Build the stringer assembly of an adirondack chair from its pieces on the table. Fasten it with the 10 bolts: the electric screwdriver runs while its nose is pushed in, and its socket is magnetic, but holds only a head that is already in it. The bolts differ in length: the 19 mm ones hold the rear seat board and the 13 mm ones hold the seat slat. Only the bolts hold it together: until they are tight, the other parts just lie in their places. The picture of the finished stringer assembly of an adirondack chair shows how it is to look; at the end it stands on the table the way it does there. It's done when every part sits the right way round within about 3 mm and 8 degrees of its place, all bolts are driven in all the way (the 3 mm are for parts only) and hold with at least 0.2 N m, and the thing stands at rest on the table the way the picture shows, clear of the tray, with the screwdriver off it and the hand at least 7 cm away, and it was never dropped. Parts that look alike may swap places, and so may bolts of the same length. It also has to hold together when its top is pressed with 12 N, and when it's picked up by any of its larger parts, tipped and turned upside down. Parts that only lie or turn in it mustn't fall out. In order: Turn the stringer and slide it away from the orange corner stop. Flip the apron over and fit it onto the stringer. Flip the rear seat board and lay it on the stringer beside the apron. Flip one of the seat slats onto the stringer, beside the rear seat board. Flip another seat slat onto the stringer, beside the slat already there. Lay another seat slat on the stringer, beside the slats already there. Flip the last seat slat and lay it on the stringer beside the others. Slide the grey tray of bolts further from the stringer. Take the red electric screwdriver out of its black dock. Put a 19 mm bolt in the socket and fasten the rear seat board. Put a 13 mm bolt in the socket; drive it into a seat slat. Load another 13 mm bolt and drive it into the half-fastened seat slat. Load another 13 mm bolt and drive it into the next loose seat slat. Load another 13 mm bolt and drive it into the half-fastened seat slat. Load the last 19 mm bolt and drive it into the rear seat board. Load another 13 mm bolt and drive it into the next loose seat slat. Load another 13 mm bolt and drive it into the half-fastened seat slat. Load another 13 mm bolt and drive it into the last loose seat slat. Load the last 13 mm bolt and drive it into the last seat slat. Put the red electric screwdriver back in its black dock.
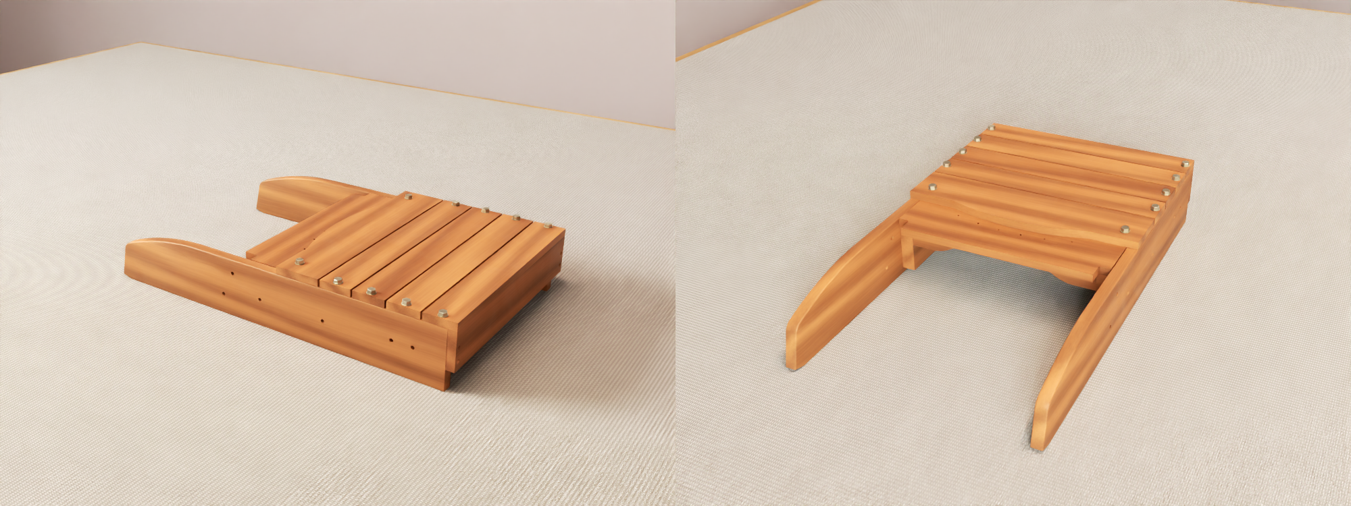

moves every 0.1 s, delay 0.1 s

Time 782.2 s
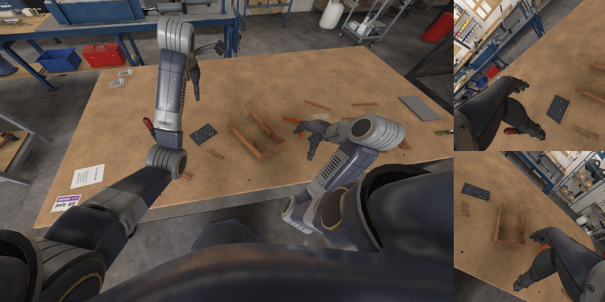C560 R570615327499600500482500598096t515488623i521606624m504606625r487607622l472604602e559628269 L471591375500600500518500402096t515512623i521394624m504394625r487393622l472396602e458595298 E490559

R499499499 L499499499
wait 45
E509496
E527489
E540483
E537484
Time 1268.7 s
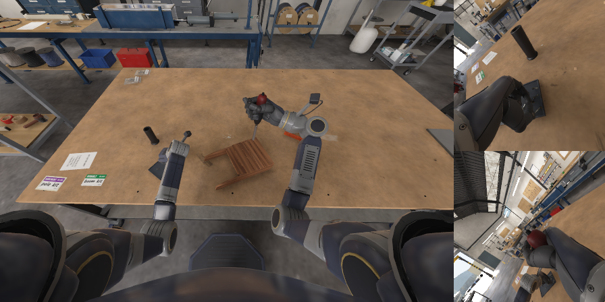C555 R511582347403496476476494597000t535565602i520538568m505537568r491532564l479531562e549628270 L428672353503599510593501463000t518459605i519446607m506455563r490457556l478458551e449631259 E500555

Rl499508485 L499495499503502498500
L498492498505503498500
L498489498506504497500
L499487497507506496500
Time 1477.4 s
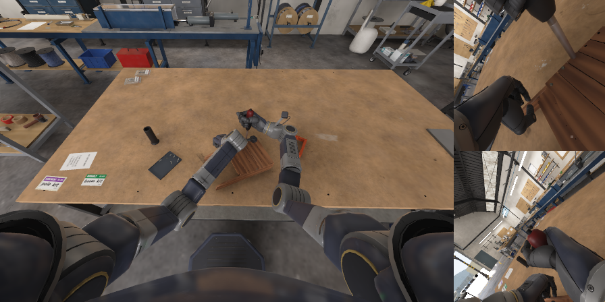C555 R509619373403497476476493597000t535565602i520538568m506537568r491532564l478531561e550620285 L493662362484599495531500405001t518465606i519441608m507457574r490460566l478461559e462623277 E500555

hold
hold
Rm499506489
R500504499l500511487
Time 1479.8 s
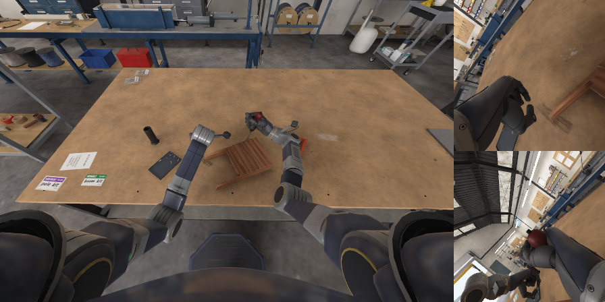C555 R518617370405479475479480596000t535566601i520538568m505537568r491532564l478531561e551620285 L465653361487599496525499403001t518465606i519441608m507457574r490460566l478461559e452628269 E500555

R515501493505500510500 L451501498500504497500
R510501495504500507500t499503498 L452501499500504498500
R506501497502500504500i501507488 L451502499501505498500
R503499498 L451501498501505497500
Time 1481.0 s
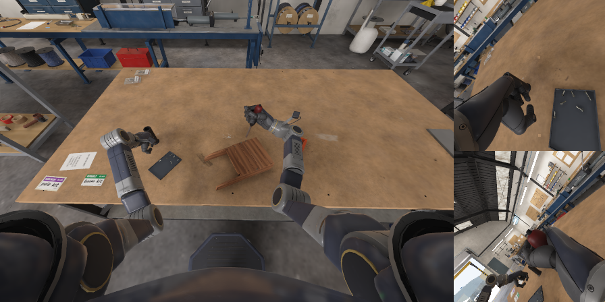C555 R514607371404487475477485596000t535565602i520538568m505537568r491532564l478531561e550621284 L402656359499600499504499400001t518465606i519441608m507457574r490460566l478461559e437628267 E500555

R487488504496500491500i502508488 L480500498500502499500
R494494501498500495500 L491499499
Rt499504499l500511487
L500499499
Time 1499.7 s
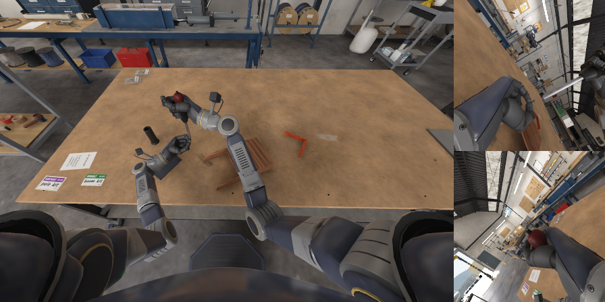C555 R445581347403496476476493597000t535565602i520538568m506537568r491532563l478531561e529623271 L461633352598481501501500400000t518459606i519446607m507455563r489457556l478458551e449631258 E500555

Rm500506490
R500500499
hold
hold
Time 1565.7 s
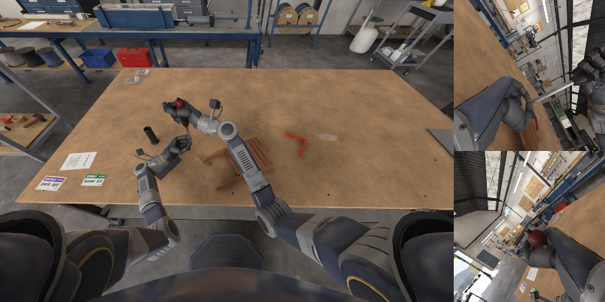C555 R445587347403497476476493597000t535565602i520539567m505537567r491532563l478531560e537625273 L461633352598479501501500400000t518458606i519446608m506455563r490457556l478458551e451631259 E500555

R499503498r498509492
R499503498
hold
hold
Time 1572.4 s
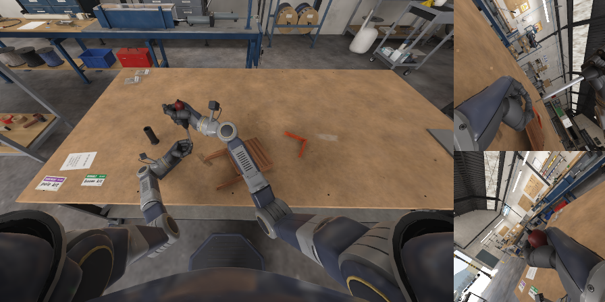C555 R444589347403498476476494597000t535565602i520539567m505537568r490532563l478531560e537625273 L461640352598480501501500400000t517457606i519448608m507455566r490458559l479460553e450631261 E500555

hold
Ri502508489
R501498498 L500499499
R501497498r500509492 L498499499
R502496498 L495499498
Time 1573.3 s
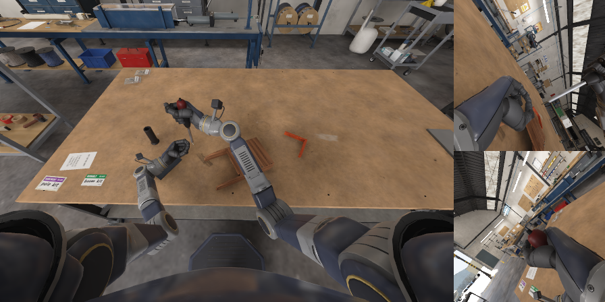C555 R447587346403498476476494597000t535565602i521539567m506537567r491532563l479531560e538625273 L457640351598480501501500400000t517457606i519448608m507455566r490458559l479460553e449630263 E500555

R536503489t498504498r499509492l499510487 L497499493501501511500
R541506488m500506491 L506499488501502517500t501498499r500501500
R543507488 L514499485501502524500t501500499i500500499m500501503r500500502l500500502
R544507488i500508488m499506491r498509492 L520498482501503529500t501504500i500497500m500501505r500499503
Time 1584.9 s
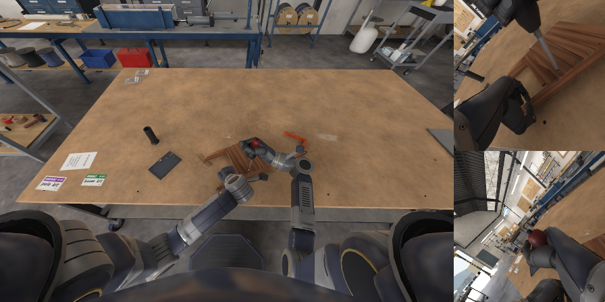C555 R510615329403497476476493597000t535565602i520539567m505537567r491532563l478531560e552633241 L504662319501600500531500405001t517465606i519442608m506457574r490460566l479461559e451633248 E500555

Rr499509492
hold
hold
Ri501508489
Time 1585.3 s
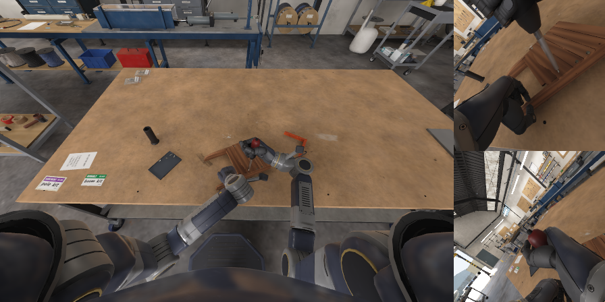C555 R510615329403497476476493597000t535565602i521539567m505537567r491532563l478531560e552633241 L504662319501600500531500405001t517465606i519442608m506457574r490460566l479461559e451633248 E500555

hold
R500500499
Rt499503497
R499501499
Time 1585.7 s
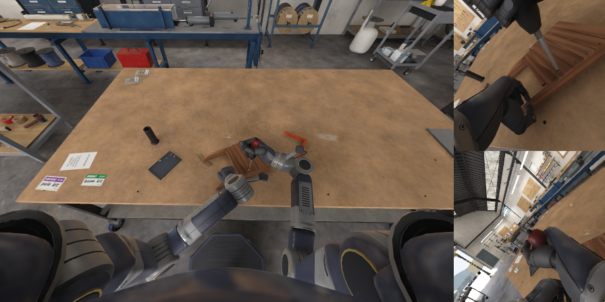C555 R510615329403497476476493597000t535565602i520539567m505537567r491532563l478531560e552633241 L504662319501600500531500405001t517465606i519442608m506457574r490460566l479461559e451633248 E500555

R499502499
Ri500508489
R500500499t499503499m501506491r498509492
Rl500511488
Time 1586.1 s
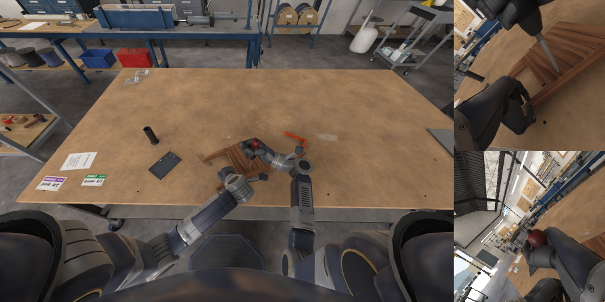C555 R510616329403497476476493597000t535566601i520539567m505537567r491532563l478531560e552633241 L504662319501600500531500405001t517465606i519442608m506457574r490460566l479461559e451633248 E500555

hold
R499499499
Rm500506491
Ri501507488
R499500499
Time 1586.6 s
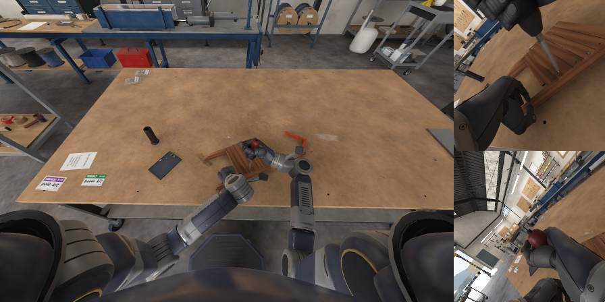C555 R510616329403497476476493597000t535565602i520539567m506537567r490532563l478531560e552633241 L504662319501600500531500405001t517465606i519442608m506457574r490460566l479461559e451633248 E500555

R499501499r499509492l499510488
R499502499
R500502499
R500502499
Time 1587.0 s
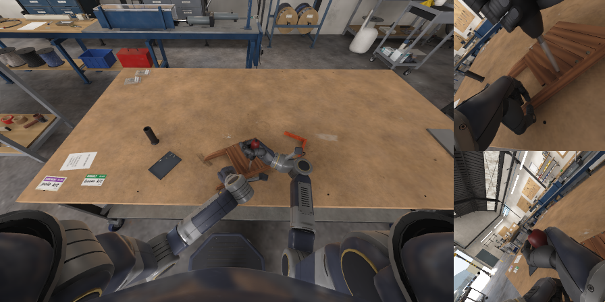C555 R510617329403497476476493597000t535565602i520539567m506537567r491532563l478531560e552633241 L504662319501600500531500405001t517465606i519442608m506457574r490460566l479461559e451633248 E500555

R499503499i502507489m499506491
R499504499
R500504499
R500504499
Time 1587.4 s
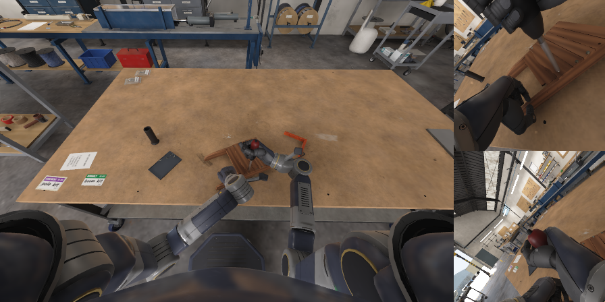C555 R510617329403498476476493597000t535565602i521539567m505537567r491532563l478531560e552633241 L504662319501600500531500405001t517465606i519442608m506457574r490460566l479461559e452633248 E500555

R500504500r499509491
R500504500
hold
Ri501508489
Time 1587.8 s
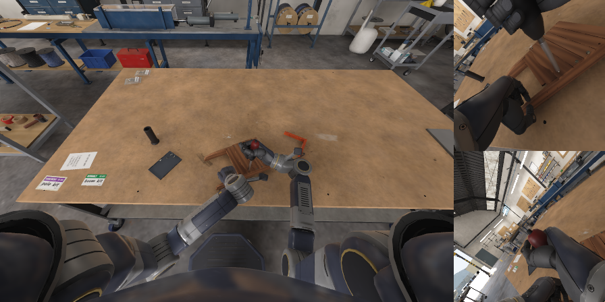C555 R510618329403498476476493597000t535565602i521539567m505537567r491532563l478531560e552633241 L504662319501600500531500405001t517465606i519442608m506457574r490460566l479461559e452633248 E500555

hold
R501504499
Ri500507489m500506491
hold
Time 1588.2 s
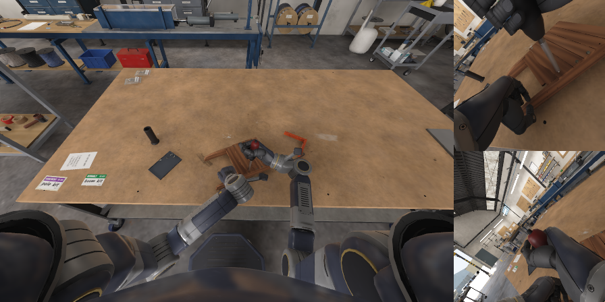C555 R510618329403498476476493597000t535565602i520539567m505537567r491532563l478531560e552633241 L504662319501600500531500405001t517465606i519442608m506457574r490460566l479461559e452633248 E500555

hold
hold
hold
R500504500
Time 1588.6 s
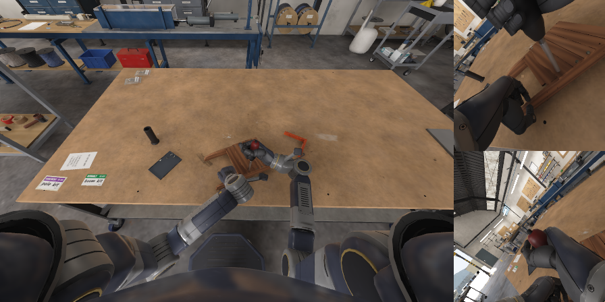C555 R510618329403498476476493597000t535565602i520539567m505537567r491532563l478531560e552633241 L504662319501600500531500405001t517465606i519442608m506457574r490460566l479461559e452633248 E500555

Rl499510487
hold
hold
Rr499509492
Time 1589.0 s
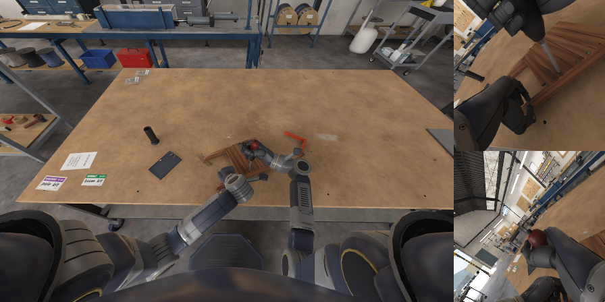C555 R510618330403498476476493597000t535565602i520539567m505537567r491532563l478531560e552633241 L504662319501600500531500405001t517465606i519442608m506457574r490460566l479461559e452633249 E500555

hold
R501504499
Ri501507489
hold
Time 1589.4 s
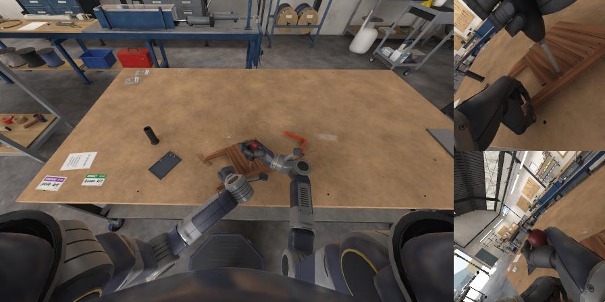C555 R510619329403498476476493597000t535565602i520539567m505537567r491532563l478531560e552633241 L504662319501600500531500405001t517465606i519442608m506457574r490460566l479461559e452633248 E500555

Rl500510488
hold
hold
hold
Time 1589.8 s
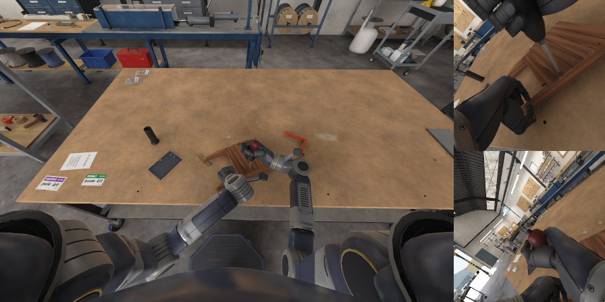C555 R510619329403498476476493597000t535565602i520539567m505537567r491532563l478531560e552633241 L504662319501600500531500405001t517465606i519442608m506457574r490460566l479461559e452633248 E500555

R500504500
hold
hold
R501503499
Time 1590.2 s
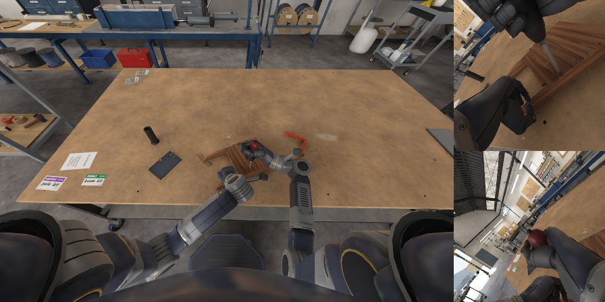C555 R510619330403498476476493597000t535565602i520539567m505537567r491532563l478531560e552633241 L504662319501600500531500405001t517465606i519442608m506457574r490460566l479461559e452633249 E500555

R501504499
hold
hold
hold
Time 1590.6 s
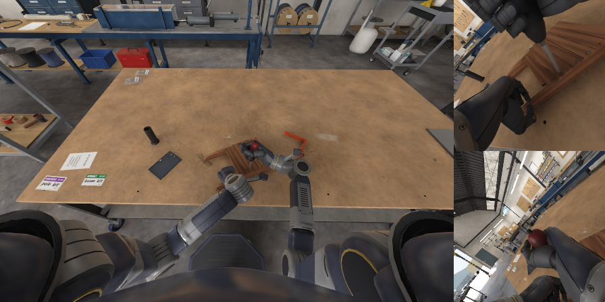C555 R510619329403498476476493597000t535565602i520539567m505537567r491532563l478531560e552633241 L504662319501600500531500405001t517465606i519442608m506457574r490460566l479461559e452633248 E500555

hold
hold
hold
R501504500
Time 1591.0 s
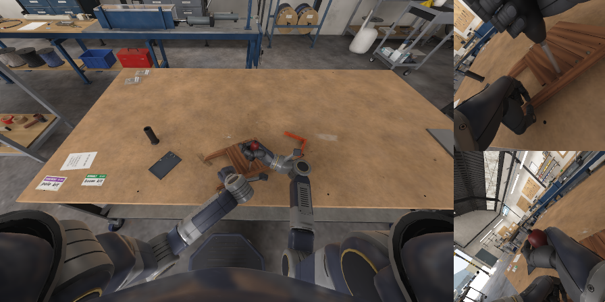C555 R510619329403498476476493597000t535565602i520539567m505537567r491532563l478531560e552633241 L504662319501600500531500405001t517465606i519442608m506457574r490460566l479461559e452633248 E500555

hold
hold
hold
hold
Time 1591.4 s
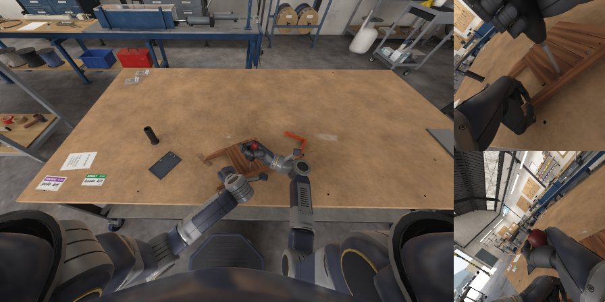C555 R510619330403498476476493597000t535565602i520539567m505537567r491532563l478531560e552633241 L504662319501600500531500405001t517465606i519442608m506457574r490460566l479461559e452633249 E500555

hold
R500503499
hold
Rl499510488
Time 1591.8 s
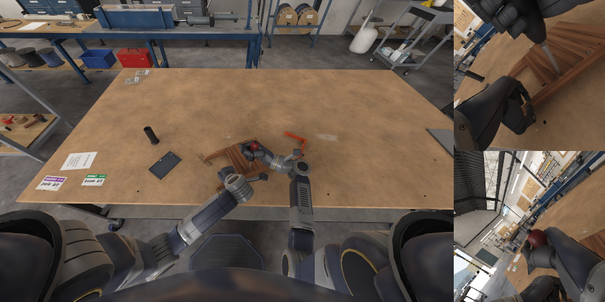C555 R510619329403498476476493597000t535565602i520539567m505537567r491532563l478531560e552633241 L504662319501600500531500405001t517465606i519442608m506457574r490460566l479461559e452633248 E500555

R501504500
hold
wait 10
L498497499
R501502499 L494494499
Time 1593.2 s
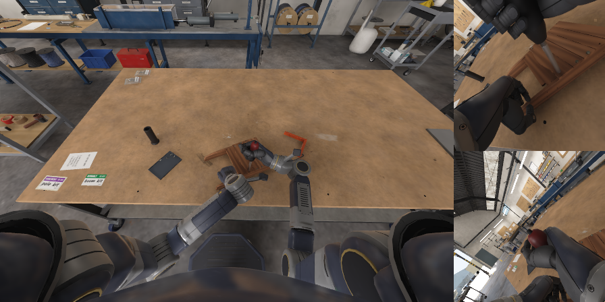C555 R510620330403498476476493597000t535565602i520539567m505537567r491532563l478531560e552633241 L504662319501600500531500405001t517465606i519442608m506457574r490460566l479461559e452633249 E500555

R501501500499500502500 L488490500
R503499501 L483486500
R507498502498500505500 L476485502
R511498504497500509500 L471486504500501500500
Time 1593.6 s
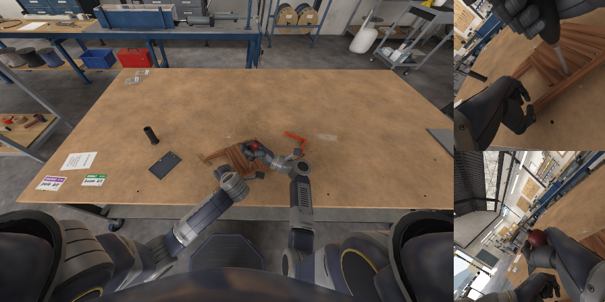C555 R510619330403497476476494597000t535565602i520539567m505537567r491532563l478531560e552633241 L499658319501600500531500405001t517465606i519442608m506457574r490460566l479461559e450633247 E500555

R515498506496500510500 L466490508500502500500
R516498506495500511500 L461495513500503501500
R517500506495500512500 L458499516500503500500
R517500507495500512500 L457500517501504500500
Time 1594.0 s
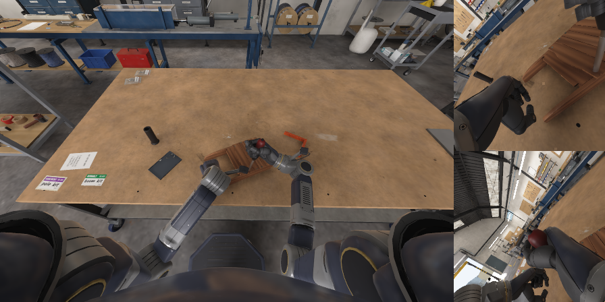C555 R516617332404483477477496597000t535565602i520539567m505537567r491532563l478531560e552633244 L485654323500600499529499404001t517465606i519442608m506457574r490460566l479461559e447633241 E500555

R516501506495500511500t498503498m500506491 L456500517501504500500
R515501505496500510500 L456500518500503500500
R511502503497500508500 L456501518500503500500
R506502501 L456501518501504500500
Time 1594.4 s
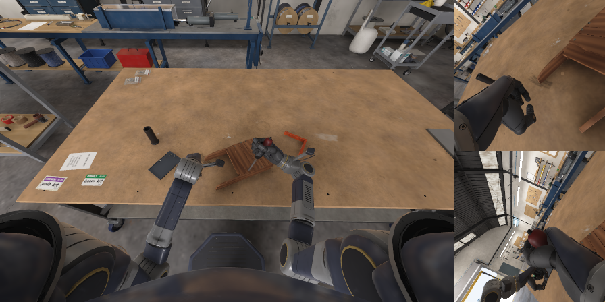C555 R523616335408466478477500597000t534565602i520539567m506537567r491532563l478531560e552633247 L465654330501600499523499403001t517465606i519442608m506457574r490460566l479461559e447633237 E500555

R502500500499500502500l500510487 L456500517501504501500
R500497499t499503498 L456500517500504501500
R496493498501500498500 L457500517500504500500
R492487496502500495500i502507489 L456500517501504500500
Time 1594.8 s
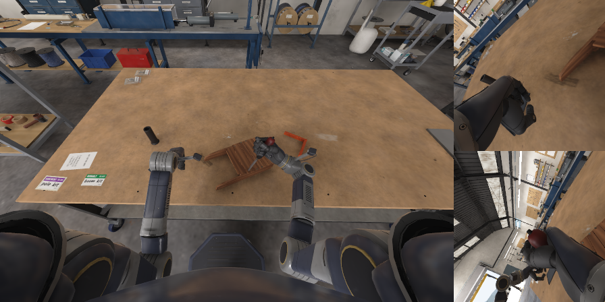C555 R525615336410463479477500597000t534565602i520539567m505537567r491532563l478531560e552633247 L446655338500600499518499402001t517465606i519442608m506457574r490460566l479461559e449633241 E500555

R486483492504500491500l500509488 L456500517501504500500
R480482489506500487500 L456500517500504500500
R477482489507500485500 L456500517500503501500
R477484489507500484500 L456501517501503501500
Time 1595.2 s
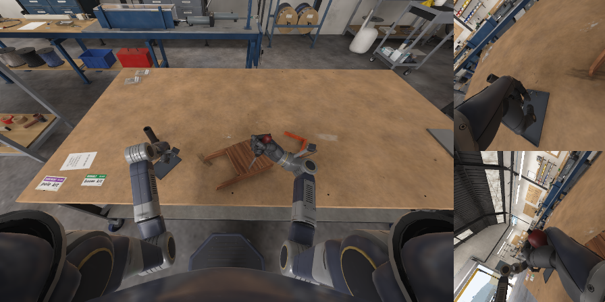C555 R519610333406476477477498597000t534565602i521539567m505537567r491532563l478531560e552633245 L427655346501600499511499401001t517465606i519442608m506457574r490460566l479461559e449633252 E500555

R481487491505500487500 L457501517501504500500
R487490494504500491500t499503498i501508489 L457500517501504500500
R493494496503500495500 L460499516500503501500
R498497498501500498500 L464500514500503501500
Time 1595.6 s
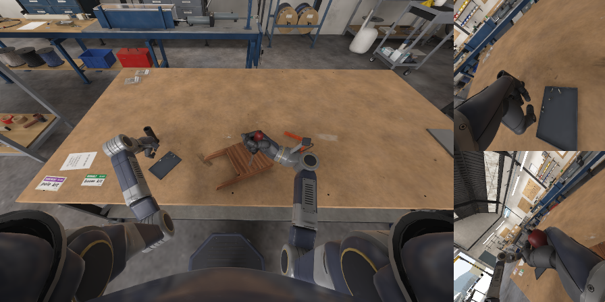C555 R510605329403496476476494597000t534565602i521539567m505537567r491532563l478531560e552633243 L407656354501600499506499400001t517465606i519442608m506457574r490460566l479461559e445629266 E500555

L473500510
L482499506501501500500
L491498503
Ri500508489
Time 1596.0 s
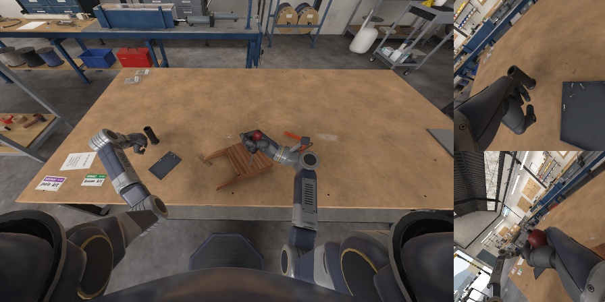C555 R510605329403497476476494597000t535565602i520539567m505537567r491532563l478531560e552633243 L395656358501600499502499400001t517465606i519442608m506457574r490460566l479461559e439625274 E500555

L501499499
hold
Le495501497
hold
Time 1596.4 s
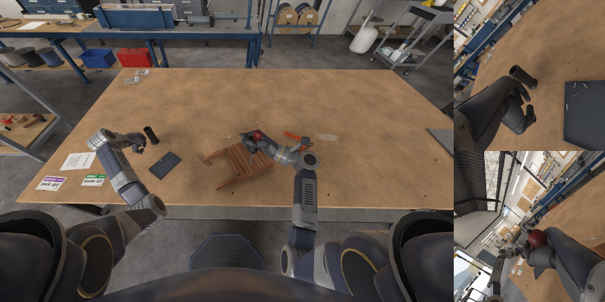C555 R510605329403497476476494597000t534565602i520539567m505537567r491532563l478531560e552633243 L394656359501600499502499400001t517465606i519442608m506457574r490460566l479461559e438625275 E500555

hold
hold
Rt500503498i501507488
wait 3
Ri501507489
hold
hold
Rt499503498
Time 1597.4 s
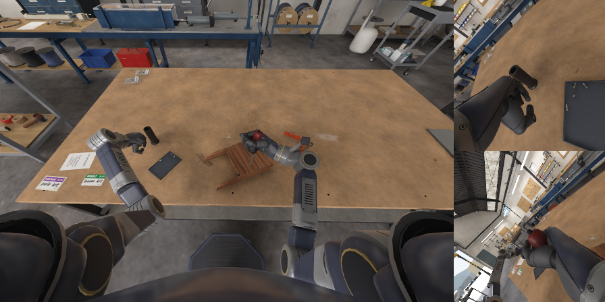C555 R510604329403497476476494597000t535565602i521539567m506537567r491532563l478531560e552633243 L394656359501600499502499400001t517465606i519442608m506457574r490460566l479461559e437625274 E500555

Rr499509491
hold
hold
hold
hold
hold
hold
hold
hold
hold
Rr499509492l499509488
hold
hold
hold
hold
Rl500509488
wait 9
Ri502508489
hold
Rt498503499
Rl500509488
hold
Ri501508489 L505501498500499501500
L510503497500497502500
L518505495500493503500
L525507494500490504500
